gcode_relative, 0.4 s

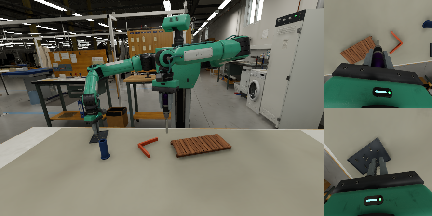R 535 -473 61, 0 0 -100, 100 -3 0, 10. L 649 -4 282, 0 0 -100, -26 -97 0, 29. Base. Camera 1316 118 515, -92 -20 -33, -19 98 -4

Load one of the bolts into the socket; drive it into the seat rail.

T1 G91 G1 X-0.3 Y0.2 Z-4.0
T2 G91 G1 X0.0 Y0.0 Z0.0 A0.0 B0.0 C0.0 S0.3
